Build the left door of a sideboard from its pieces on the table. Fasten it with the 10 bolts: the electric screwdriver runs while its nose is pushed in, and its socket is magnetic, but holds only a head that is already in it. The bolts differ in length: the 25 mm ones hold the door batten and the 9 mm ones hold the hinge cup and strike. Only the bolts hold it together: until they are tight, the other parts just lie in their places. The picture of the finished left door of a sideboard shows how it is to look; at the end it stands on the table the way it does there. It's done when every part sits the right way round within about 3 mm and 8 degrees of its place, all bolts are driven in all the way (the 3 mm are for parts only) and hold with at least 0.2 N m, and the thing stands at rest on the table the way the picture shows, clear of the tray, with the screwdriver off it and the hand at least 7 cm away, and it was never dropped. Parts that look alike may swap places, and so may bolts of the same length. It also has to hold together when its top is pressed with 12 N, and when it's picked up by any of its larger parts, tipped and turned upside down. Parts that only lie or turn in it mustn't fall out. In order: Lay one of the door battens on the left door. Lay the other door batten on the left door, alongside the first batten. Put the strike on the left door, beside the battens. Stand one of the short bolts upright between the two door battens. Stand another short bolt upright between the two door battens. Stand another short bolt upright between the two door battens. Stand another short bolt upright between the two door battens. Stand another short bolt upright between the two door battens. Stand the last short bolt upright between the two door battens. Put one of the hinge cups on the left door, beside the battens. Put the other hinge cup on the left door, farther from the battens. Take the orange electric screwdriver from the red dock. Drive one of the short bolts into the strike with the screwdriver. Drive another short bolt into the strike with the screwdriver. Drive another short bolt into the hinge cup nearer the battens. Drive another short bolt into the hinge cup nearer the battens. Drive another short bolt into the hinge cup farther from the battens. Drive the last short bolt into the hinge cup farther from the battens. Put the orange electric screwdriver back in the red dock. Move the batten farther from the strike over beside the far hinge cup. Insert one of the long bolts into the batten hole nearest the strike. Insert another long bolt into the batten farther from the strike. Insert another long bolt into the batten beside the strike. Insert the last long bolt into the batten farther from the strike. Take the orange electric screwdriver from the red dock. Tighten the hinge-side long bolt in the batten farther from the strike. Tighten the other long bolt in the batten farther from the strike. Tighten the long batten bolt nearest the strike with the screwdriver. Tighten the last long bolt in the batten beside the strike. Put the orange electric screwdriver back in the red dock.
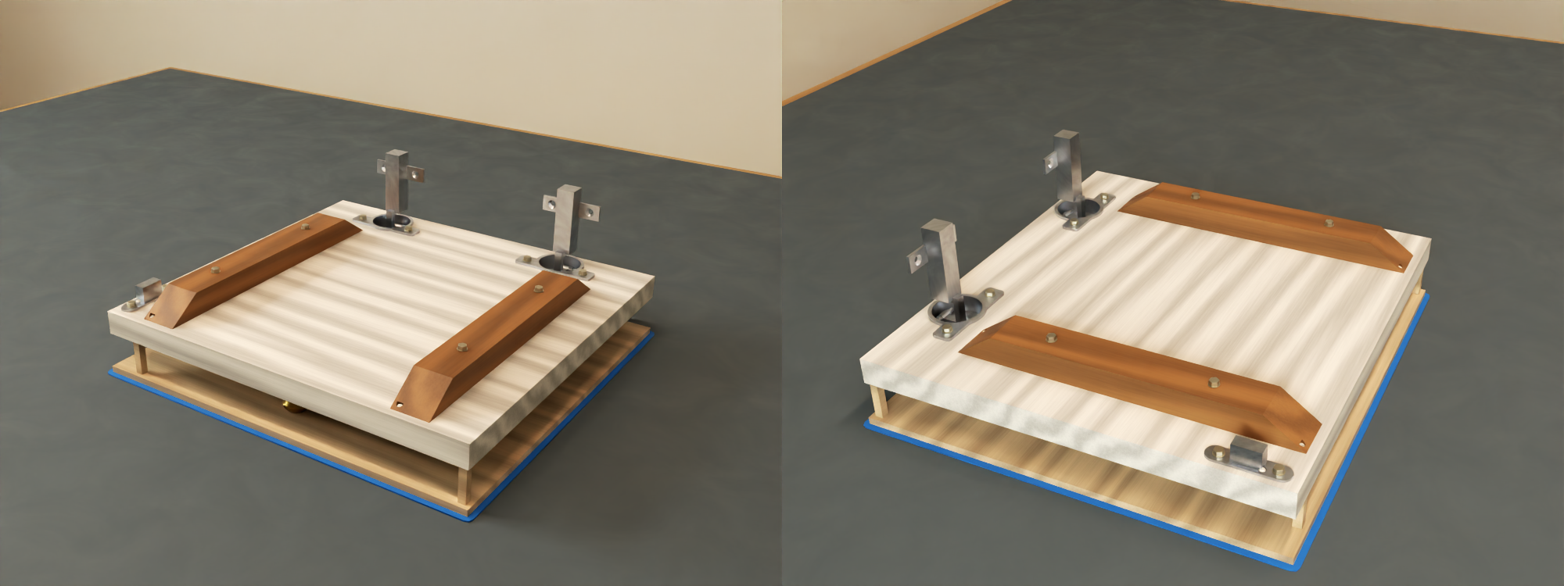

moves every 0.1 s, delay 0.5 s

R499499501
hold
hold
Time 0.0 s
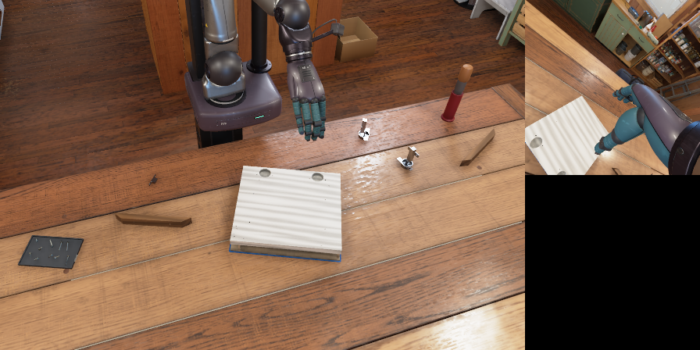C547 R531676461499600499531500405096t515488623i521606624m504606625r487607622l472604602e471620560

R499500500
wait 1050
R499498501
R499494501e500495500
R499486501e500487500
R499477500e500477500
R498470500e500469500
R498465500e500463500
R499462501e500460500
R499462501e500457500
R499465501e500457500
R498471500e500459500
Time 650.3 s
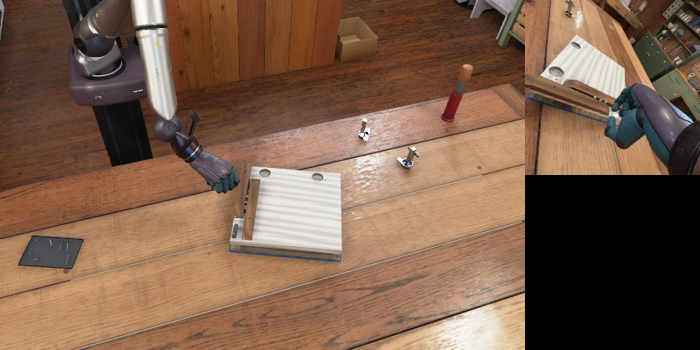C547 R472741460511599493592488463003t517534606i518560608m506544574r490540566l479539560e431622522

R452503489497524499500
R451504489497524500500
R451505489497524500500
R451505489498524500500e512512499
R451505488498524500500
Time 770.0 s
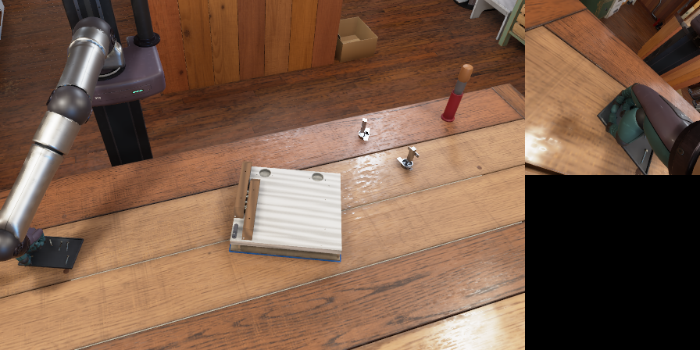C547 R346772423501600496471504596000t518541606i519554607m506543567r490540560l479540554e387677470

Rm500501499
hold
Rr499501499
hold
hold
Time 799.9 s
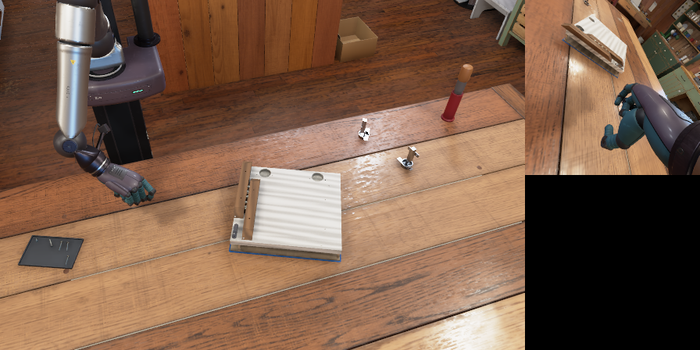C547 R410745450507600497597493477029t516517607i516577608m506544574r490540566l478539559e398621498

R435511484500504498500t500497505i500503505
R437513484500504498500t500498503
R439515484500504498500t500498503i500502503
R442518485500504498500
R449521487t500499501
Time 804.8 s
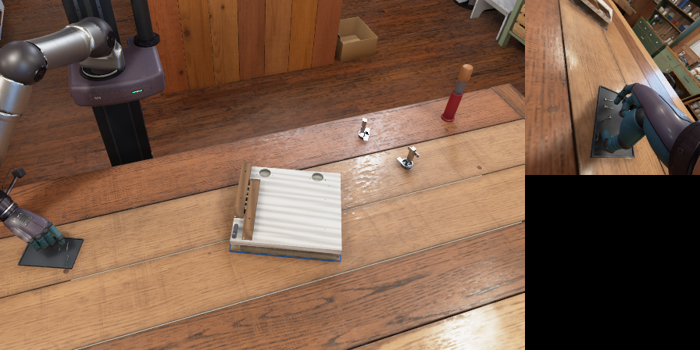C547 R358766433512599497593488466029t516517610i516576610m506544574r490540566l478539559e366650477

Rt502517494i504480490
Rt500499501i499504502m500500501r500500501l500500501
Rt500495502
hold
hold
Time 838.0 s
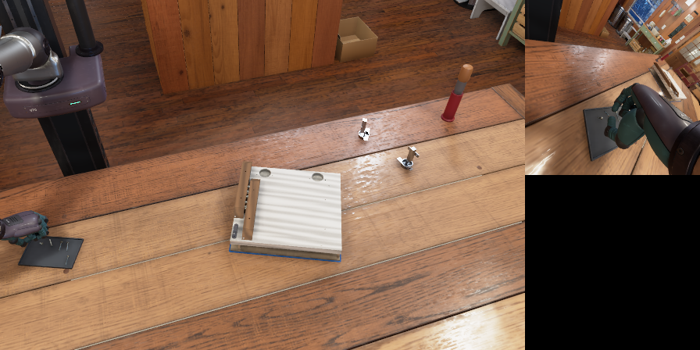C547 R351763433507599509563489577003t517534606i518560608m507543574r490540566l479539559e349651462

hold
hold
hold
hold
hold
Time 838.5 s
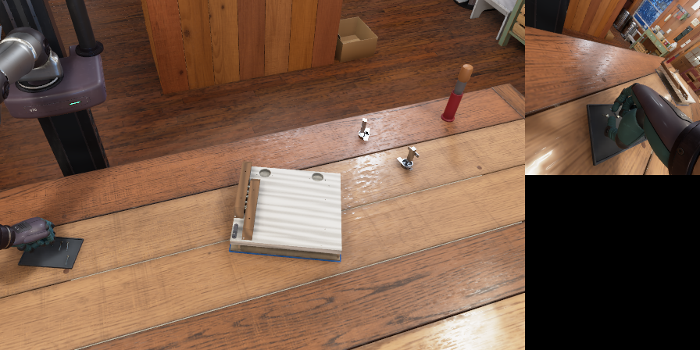C547 R352769433507599509561488578003t517534606i518560608m507543574r490540566l479539559e349655460

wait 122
R498500502
R495503504
R493506506
R493508506
R495508504
R497508502
R499507501
hold
hold
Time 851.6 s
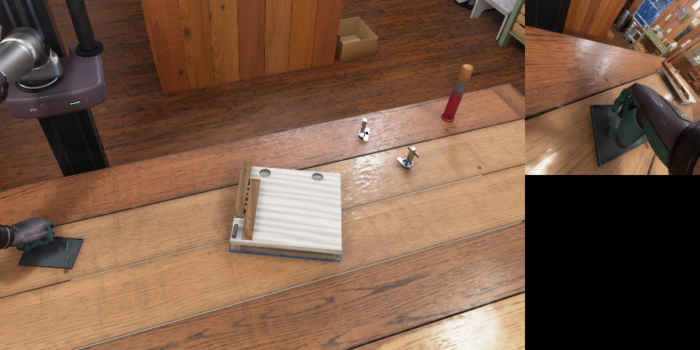C547 R351771434507599509561488578003t517534606i518560608m507543574r490540566l479539559e348656460

R501503502t500498502
Rt500498503
hold
Rt500497503
Rt500497503
Rt500497504
Rt500499502i500499500
Rt501502500i501497499m500500498r500500498l500500499
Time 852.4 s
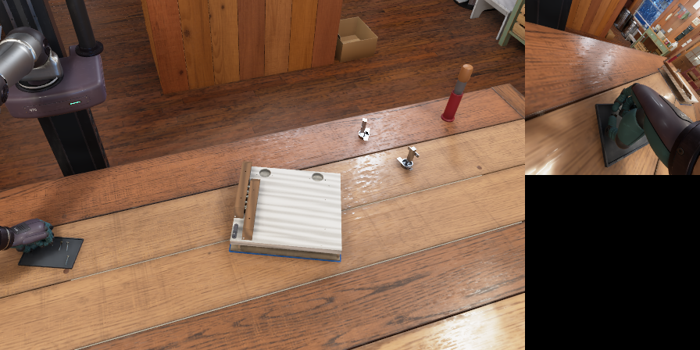C547 R350773435507599509561489578002t517535605i518560608m507543574r490540566l479539559e348657460

Rt501504499i501495498m500500497r500500497l501500497
Rm500500497r500500497
Rt500503500i500497499m500500497r500500497
Rm500500497r500500497l500500498
Rt500502500i500498499m500500497l500500498
Ri500497500m500500497r500500497l500501498
Rt500502500m500500497l500501498
Rm500500497r500501497l500501498
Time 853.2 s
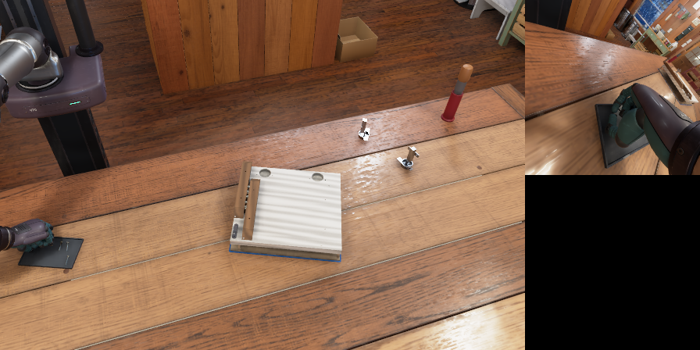C547 R350773435507599509561489578000t518539604i519556606m507543571r490540563l479539556e348657459

R499501500t500502500i500497499m500500497l500501498
R499500500r500501498l500501498
R499498499i500496499m500501498r500501498
R499495500t500502499
R500492500t500503499r499501499
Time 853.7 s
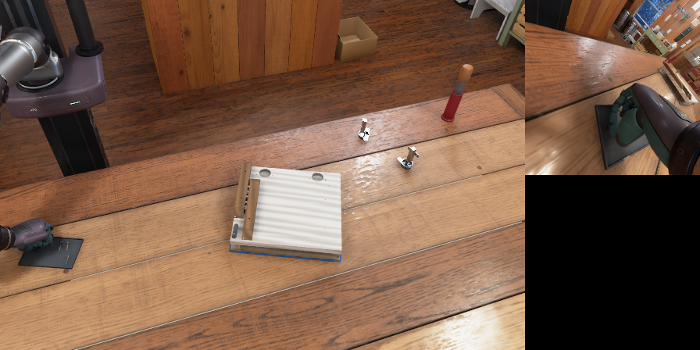C547 R350773435507599510561488578000t518541604i519555606m507543566r490541558l479541553e348657459

R500489501i501496499m500501499r499501499
R500490501
Rt501504498i501496498
Rt501505498
Ri500496498r500501500
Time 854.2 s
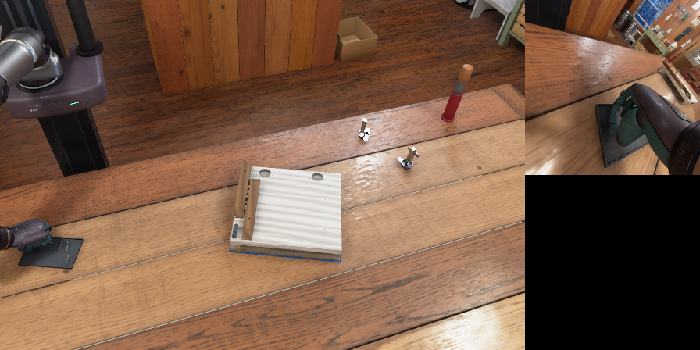C547 R350771435507599509561488578000t518541605i519554607m507544563r490542556l478542551e348656460

hold
hold
hold
hold
hold
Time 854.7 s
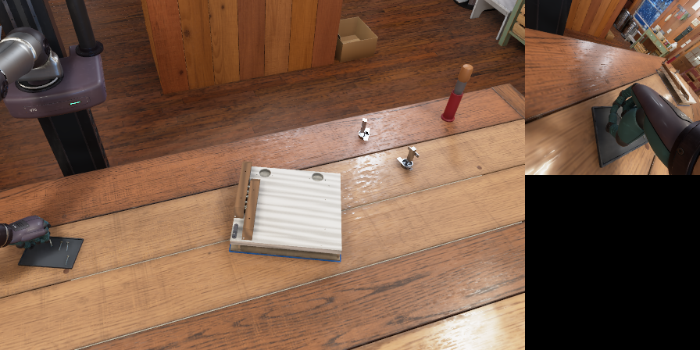C547 R350769435507599509561489578000t518541606i519554607m507545562r490543556l478542551e348654460

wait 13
R500496501t501504498i501497498
R500489501t500503498
R506481503500501500500i500498499m500500501e501484506
R518474506500503501500t500502498i500498499m500499502r500499501l500500501
R533473510500506501500m500499503r500499502
R547476515500509501500t500502499l501499502
R555481518500511500500m500500502r500500502
R559483520499512500500
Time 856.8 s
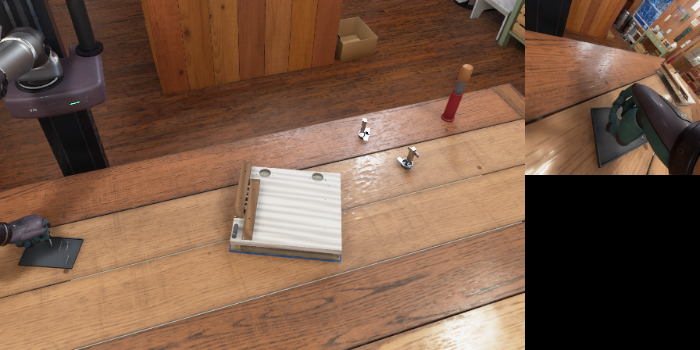C547 R350766435507599509562488578000t518541606i519554608m507545563r490543556l478542551e348652461

R561485520499512500500m500500502l500500501e521476521
R562486520500513501500r500499501
R562487520500513501500
R561488520500513501500i500499500
R561489520499512500500
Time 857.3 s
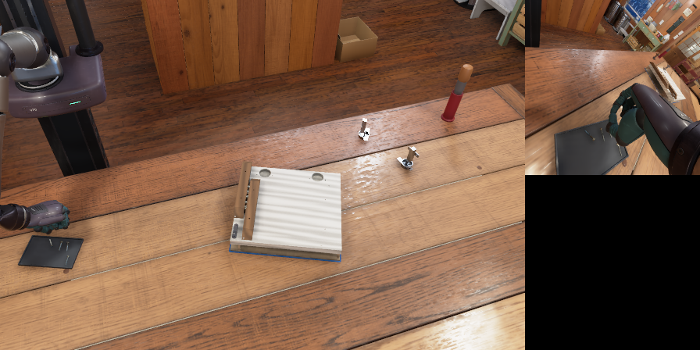C547 R372756442507599507572490568000t518541606i519554608m507544566r490542559l479541553e357640469

R560490519499512500500
R560491519499512500500i500498499l501499501
R560492519500513500500
R560492521500512500500e518492520
R562492521499512500500
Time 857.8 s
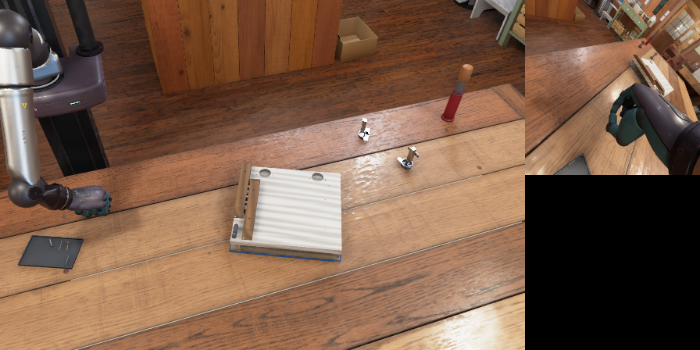C547 R397752450506600506583491555000t518541606i519554608m507544567r490541560l478541554e367631479

R563492522499512501500
R563493521499513501500
R562493520499513500500
R561494519499513500500
R561495519499512500500
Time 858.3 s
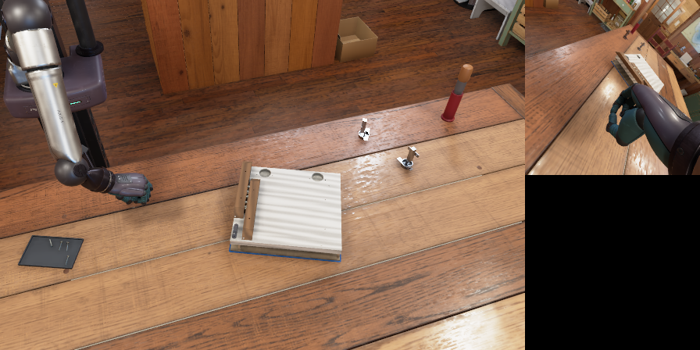C547 R426748459506600504593493537000t517541606i519554608m507544567r490541560l479540555e375627488

R561494519499512500500
R561494520499512500500
R560494520499513500500
R560496520499513500500e529514527
R561499519499513500500
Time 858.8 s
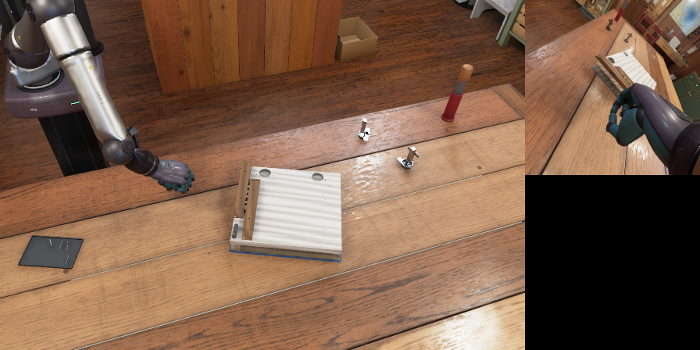C547 R451746467505600502598494521000t517541606i519554608m507544567r490541560l479540555e386627498

R559503517499512500500
R553508515499510500500
R541513512499508500500
R524517508
R510519505500502500500
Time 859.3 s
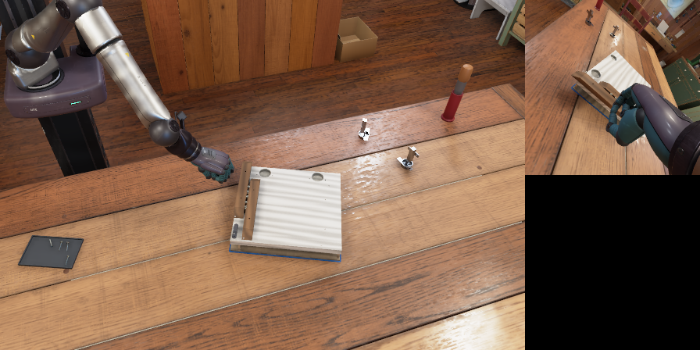C547 R478745475505600500600495502000t517541606i519554608m507544567r490541560l479540555e398633510

R502518502
R500514501
R499509501
hold
hold
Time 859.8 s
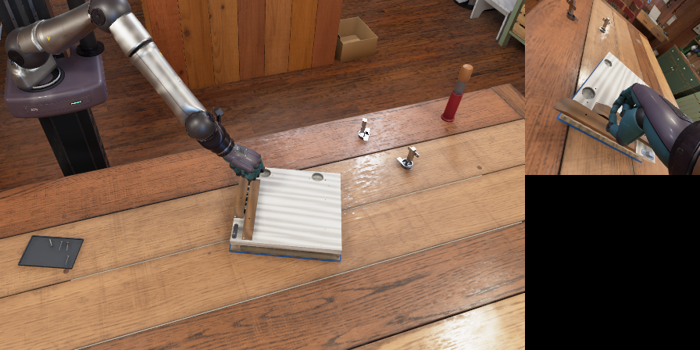C547 R494752480504600500600496491000t517541606i519554608m507544567r490541560l479540555e409643519

hold
hold
hold
Rt501502499
hold
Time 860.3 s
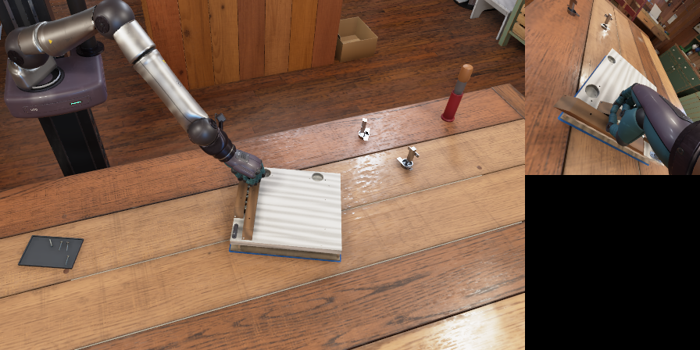C547 R494755480504600500600496491000t517541606i519554608m507544567r490541560l479540555e410646517

hold
hold
hold
hold
hold
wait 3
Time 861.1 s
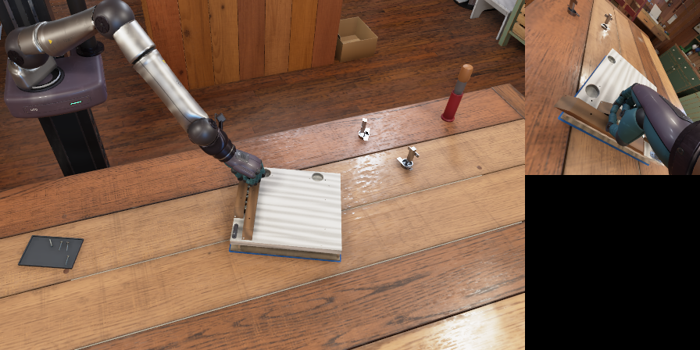C547 R494755480504600500600496491000t518541606i519554608m507544567r490541560l479540555e410646517

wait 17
R498500501
R497501501e498500495
R497501501
Ri500499500
R498500500
R499501501
hold
R499501501
hold
hold
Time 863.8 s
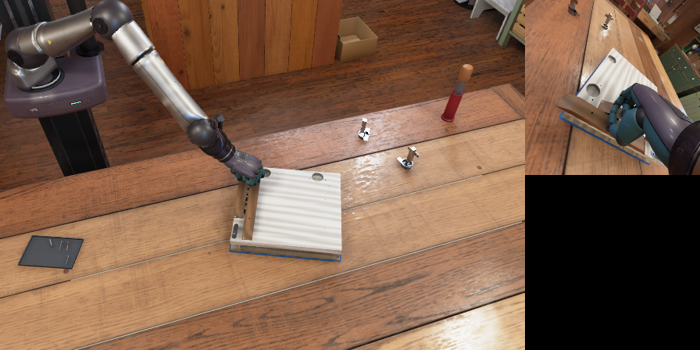C547 R494755480504600500600496491000t518541606i519554608m507544567r490541560l479540555e409646516

Rt500501500
Rt500499500i500501500
Rt500498500i500502500
hold
hold
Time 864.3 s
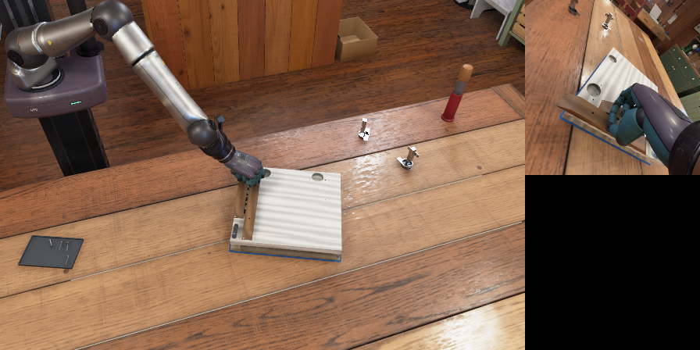C547 R494756481504600500600496491000t518541606i519554608m507544567r490541560l479540555e409646516

Ri500501500m500500501r500500501
Ri499501500
Rt500498500i499504500
hold
Rt500496500i499505500
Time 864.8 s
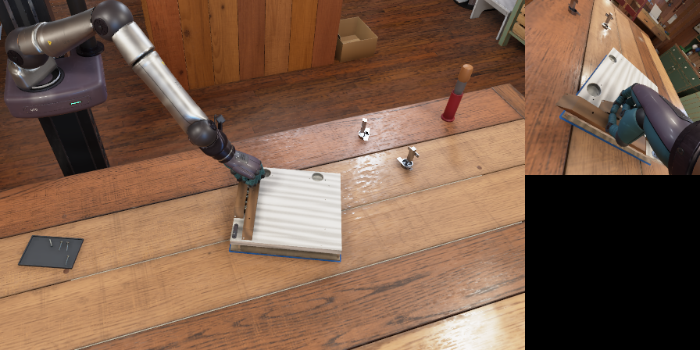C547 R494756481504600500600496491000t518539606i519555608m507544567r490541560l479540555e409646516

Ri500503500m500500503r500499502l500500502
Rt500497500i500501500m499499504r500499504l500499503
R499497500m499500504l500499504
R499496500m500500503r500500503
R499493500t500499501m500500502
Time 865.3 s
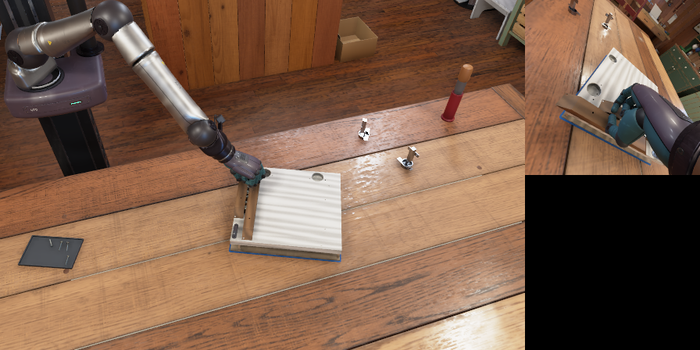C547 R494756481504600500600496491000t518538606i518559608m507544568r490541561l479540555e409646516

R499491501
R498487499
R498485497
R498486496
R498489498
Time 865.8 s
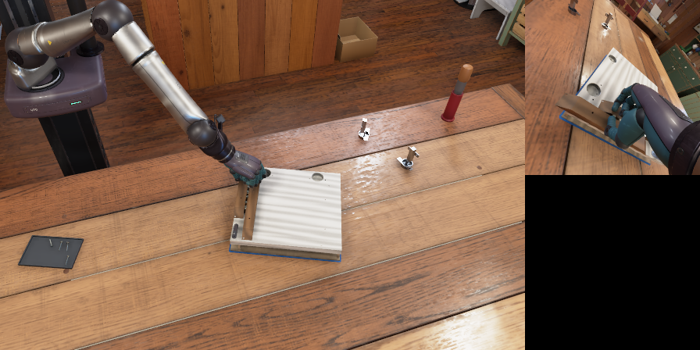C547 R494756480504600500600496491003t518534606i518561608m506544573r490540565l479539559e409646516

R499492500
hold
hold
hold
hold
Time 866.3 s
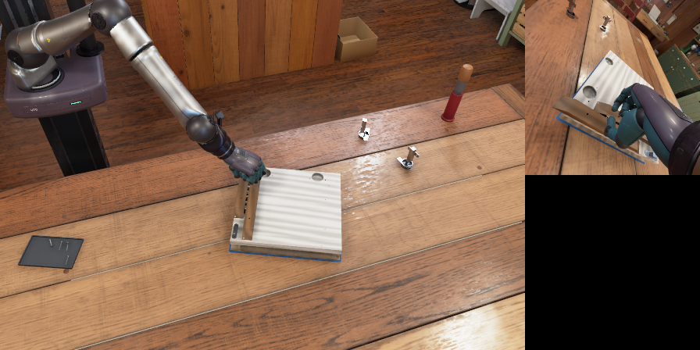C547 R494750479504600500600496491003t518534607i518561608m506543574r490540566l479539559e408643517

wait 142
R499496501
R499492501
R499489501
R498489501
hold
hold
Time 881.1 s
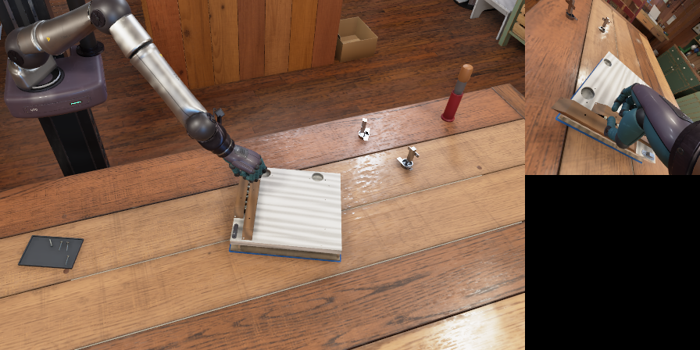C547 R494749479504600500600496491003t518534607i518561608m506543574r490540566l479539559e408643518

R499498500
R499498500
hold
hold
hold
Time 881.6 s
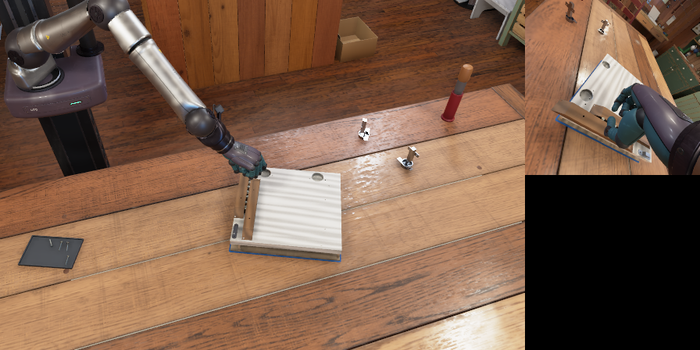C547 R494746479504600500600496491003t518534607i518561608m506543574r490540566l479539559e408641519

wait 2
B500502500
B499507500
B498513500
B497520500
B496526500
B495531500
B494536500
B493541500
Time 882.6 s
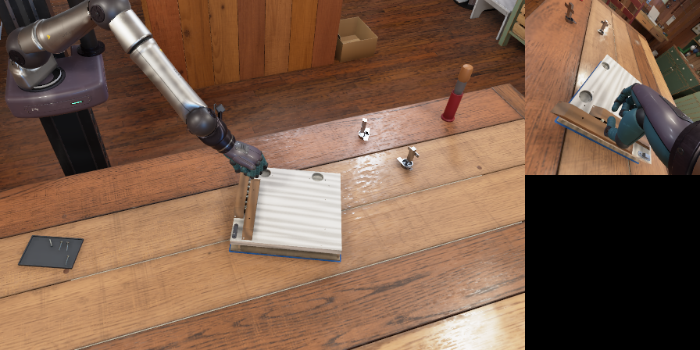C547 R497746481504600500600496491003t518534607i518561608m506543574r490540566l479539559e410641521

B493546500
B492550500
B492554500
B491557500
B491560500
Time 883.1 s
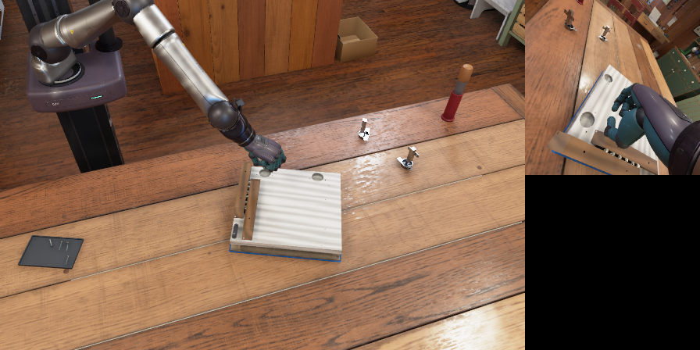C547 R512746489504600500600496491003t518534607i518561608m506543574r490540566l479539559e426641529

B490563500
B490565500
B489567500
B489567500
B489568500
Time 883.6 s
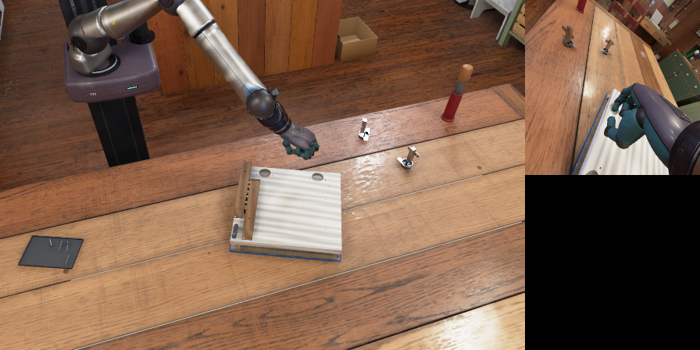C547 R538746502504600500600496491003t518534607i518561608m506543574r490540566l479539559e452641542

B489568500
B490567500
B490565501
B490564501
B490562500
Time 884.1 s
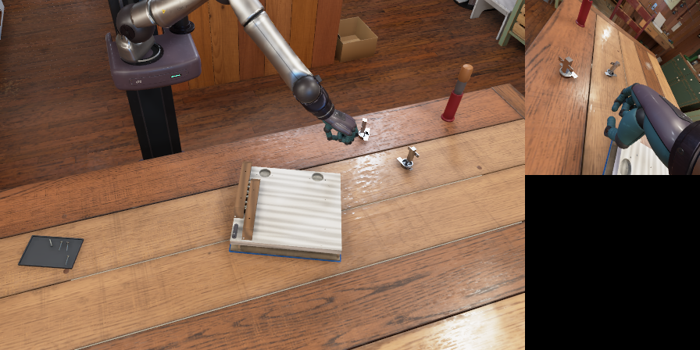C547 R574746520504600500600496491003t518534607i518561608m506543574r490540566l479539559e484641559

B491559500
B491555500
B492552500
B493548500
B493543500
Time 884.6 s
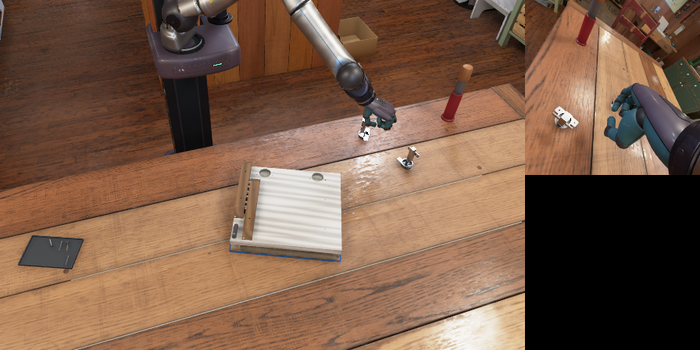C547 R602746535504600500600496491003t518534607i518561608m506543574r490540566l479539559e516641575

B494538500
B495533500
B496527500
B496521500
B497516500
